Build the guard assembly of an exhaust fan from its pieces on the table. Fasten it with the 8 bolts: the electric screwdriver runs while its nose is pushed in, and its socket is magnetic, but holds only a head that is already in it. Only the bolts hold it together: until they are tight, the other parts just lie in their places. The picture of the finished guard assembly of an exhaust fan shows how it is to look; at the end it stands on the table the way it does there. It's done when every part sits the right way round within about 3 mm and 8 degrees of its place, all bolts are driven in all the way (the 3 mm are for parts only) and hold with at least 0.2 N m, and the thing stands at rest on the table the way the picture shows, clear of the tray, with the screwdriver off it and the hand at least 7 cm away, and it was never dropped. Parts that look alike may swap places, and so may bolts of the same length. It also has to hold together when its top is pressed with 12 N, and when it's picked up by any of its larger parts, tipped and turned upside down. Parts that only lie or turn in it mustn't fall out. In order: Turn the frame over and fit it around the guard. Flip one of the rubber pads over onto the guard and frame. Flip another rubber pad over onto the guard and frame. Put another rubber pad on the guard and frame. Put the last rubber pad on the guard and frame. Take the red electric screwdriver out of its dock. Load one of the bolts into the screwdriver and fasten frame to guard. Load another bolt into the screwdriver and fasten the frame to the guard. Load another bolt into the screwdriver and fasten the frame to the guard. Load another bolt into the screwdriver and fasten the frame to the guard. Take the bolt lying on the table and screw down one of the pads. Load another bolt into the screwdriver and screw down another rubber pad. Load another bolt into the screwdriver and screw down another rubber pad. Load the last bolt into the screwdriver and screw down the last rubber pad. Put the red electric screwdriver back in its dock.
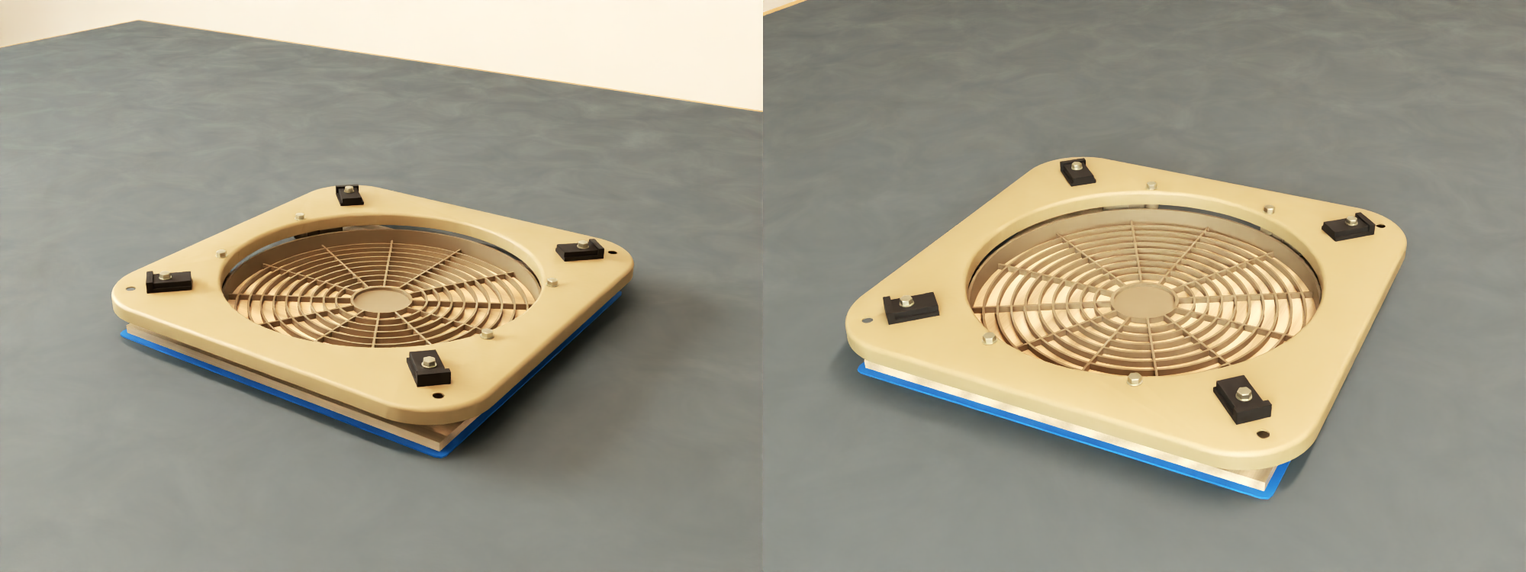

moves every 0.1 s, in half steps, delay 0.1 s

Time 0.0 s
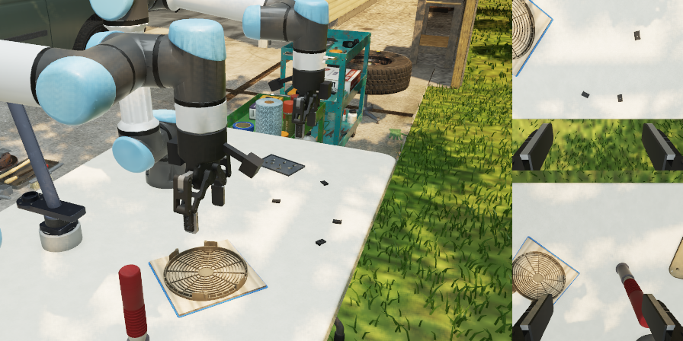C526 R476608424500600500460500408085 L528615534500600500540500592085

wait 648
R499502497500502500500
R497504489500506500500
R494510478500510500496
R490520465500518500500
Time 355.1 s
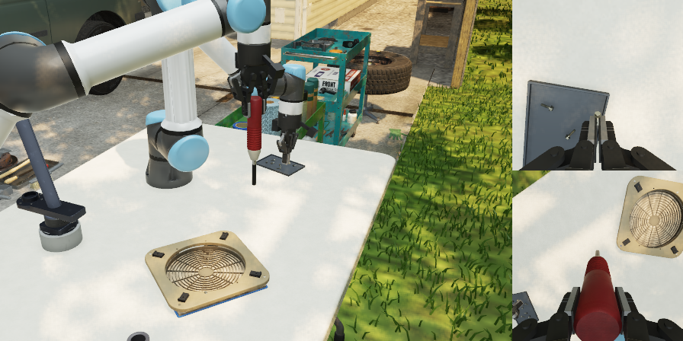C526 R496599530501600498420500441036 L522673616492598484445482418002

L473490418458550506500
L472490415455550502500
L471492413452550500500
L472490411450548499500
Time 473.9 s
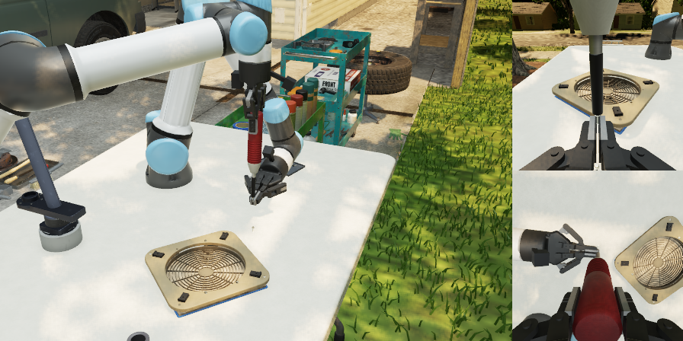C526 R497610532501600499483499401035 L497662534461517410408500540002

R496502502501450498500
R497500501500450500500
R500498500502450501500
R500502500502450501500 L500498500
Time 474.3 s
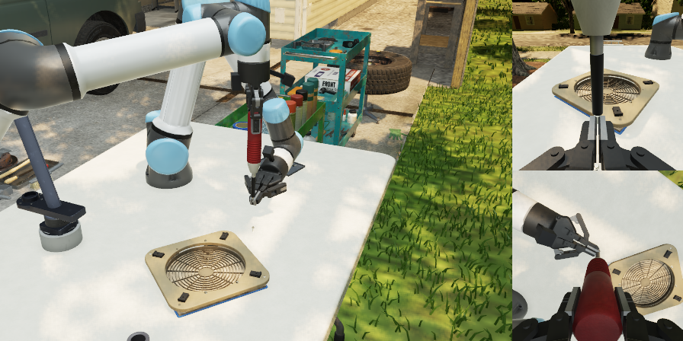C526 R496610533502600500522499402035 L497662534461517410408500540002

R500500500500450500500
R499502502500452500500
R500502500500460500500
R500500500500478500500
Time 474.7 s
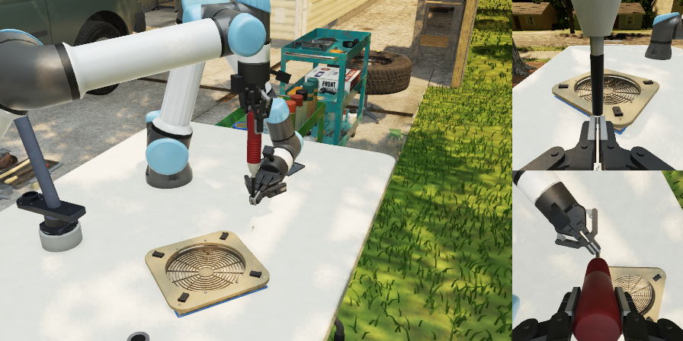C526 R496610533502600500555499416035 L497662534461517410408500540002

hold
hold
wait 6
R502498501
R502496501
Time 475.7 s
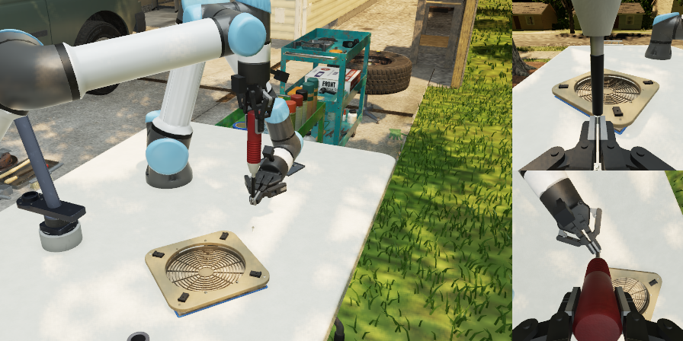C526 R496610533501600500557500418035 L497662534461517410408500540002

R501498503
R499500502
R497500498
R498500496
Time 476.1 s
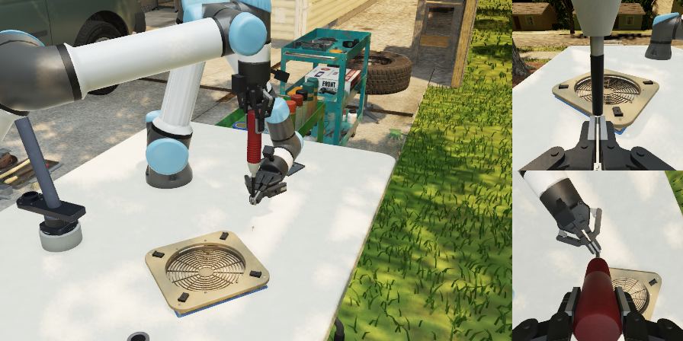C526 R496610533502600500557499418035 L497662534461517410408500540002

R502500497
R504502498
R503502502500504500500
R502500505498514499500
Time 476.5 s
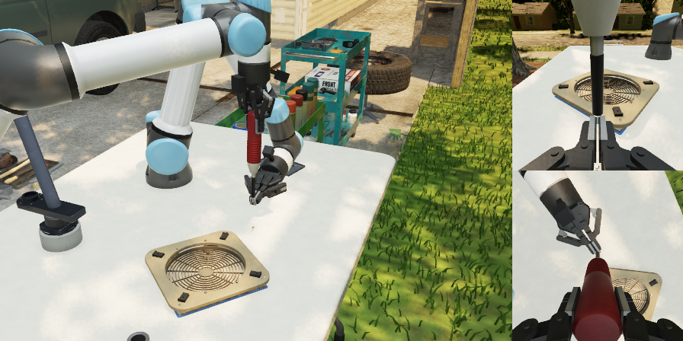C526 R497610532501600501556500417035 L497662534461517409408500540002

R499500506498528499500
R498500503501538498500
R497500501501544498500
R498500499501548498500
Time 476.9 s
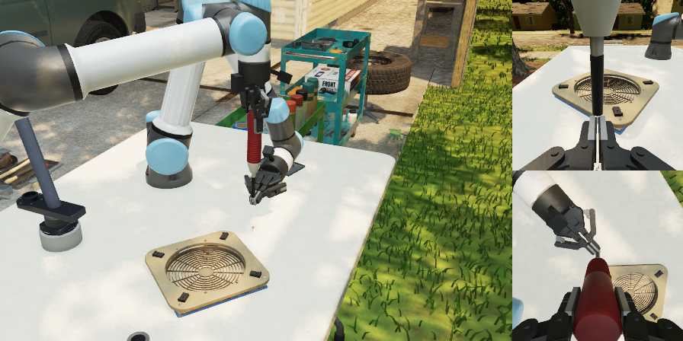C526 R496610533502600499536499407035 L497662534461517410408500540002

R501500498503550499500
R504502498502550501500
R504498500502550501500
R503498499501548498500
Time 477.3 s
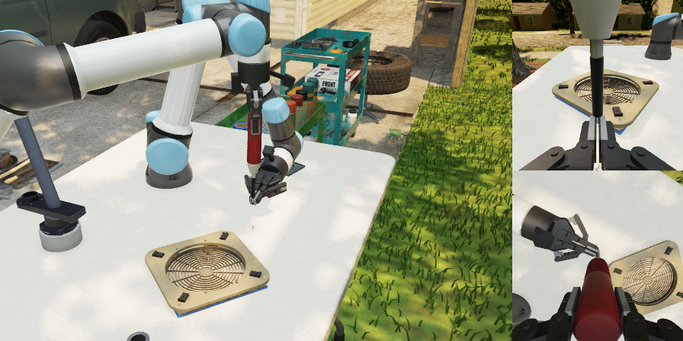C526 R497611533502600499498499400035 L497662534461517410408500540002

R500498500501548498500
R497500501501550498500
R498498499501550498500
R500498500501550498500
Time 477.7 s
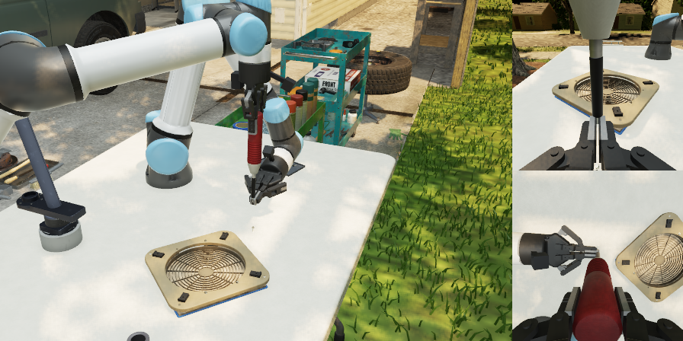C526 R497611533502600498461499408035 L497662534461517410408500540002

R501498498500550500500
R501500498501548498500
R498498499501550498500
R500498500500542500500
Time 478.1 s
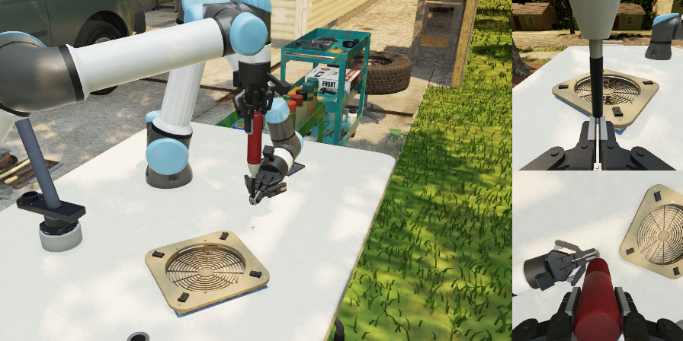C526 R497611532502600497429499429035 L497662534461517410408500540002

R500498500500522500500
hold
hold
hold
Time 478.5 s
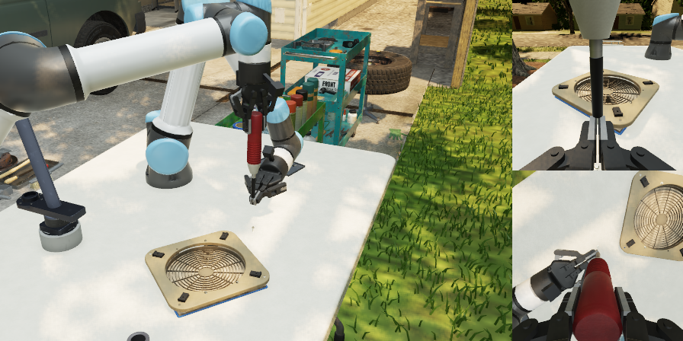C526 R497611532501600497420499440035 L497662534461517409408500540002

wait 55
L500500500500500500514
L500500500500500500506
hold
hold
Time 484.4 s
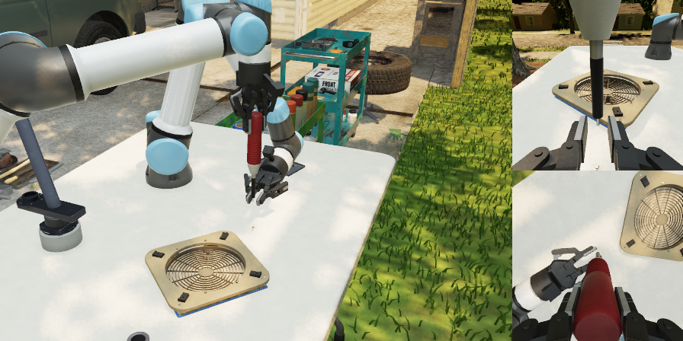C526 R497611532501600497420499440035 L497662534461517410408500540011

hold
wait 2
L504498509
L508496518
R498490499 L512496523501508494500
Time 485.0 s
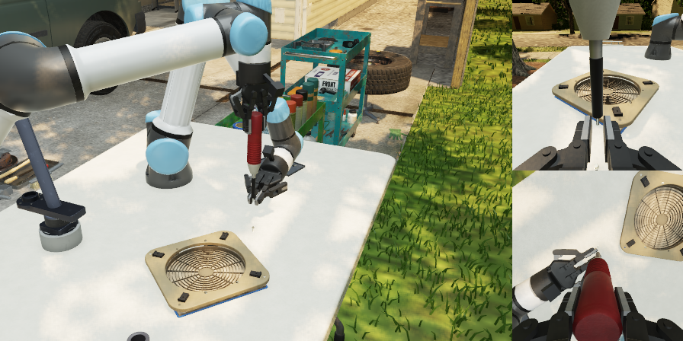C526 R497611532501600497420499440035 L498662536461517409408500540012

R498480496500498500500 L511498522504518484503
R487480490501488498500 L506502510509532473503
R476488482501476498500 L500508496512544463493
R458498472500462500500 L498510487512550459500
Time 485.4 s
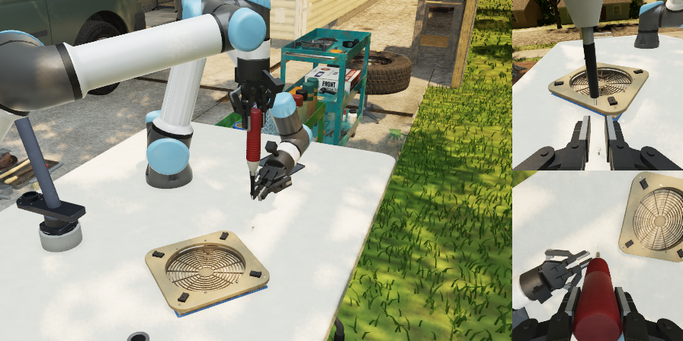C526 R495608531502600497424500435035 L499662539449528419418512555015

R445508462500450500500 L496508486512548459494
R436512459500442500500 L498508487513548457500
R434512458500438500500 L498510487514548455500
R432514457500436500500 L500510488512548454500
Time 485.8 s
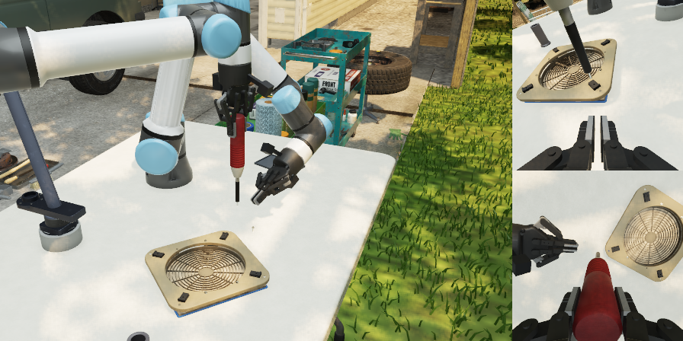C526 R482610523503600499455500411035 L499664536436553444451527583006

R434512458500438500500 L500508488512546454494
R434512458499438502500 L501508489512546454500
R432512457499436502500 L502508488511546451500
R434514458500436500500 L501510487511544451500
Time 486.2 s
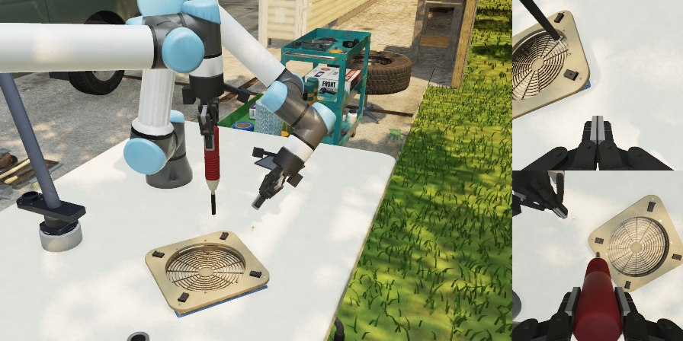C526 R468614513504600500502500400035 L499666533444578472494529595000

R436514459500438500500 L501510487510542450500
R444512461500446500500 L501508487511542449500
R454510467500454500500 L501508487509540448500
R467514477499466502500 L502510488507536451500
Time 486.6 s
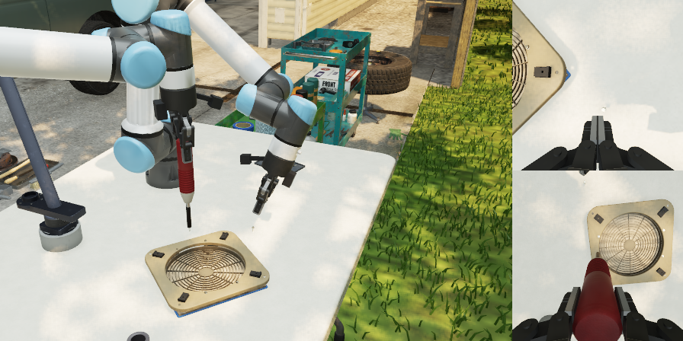C526 R454618504504600503545501411035 L499668530472596493534516593000

R480522486499480502500 L501514489506530457500
R490524494 L499520493502520471500
R497520498500498500500 L500526496503510483500
R500510500 L501534498502504492500
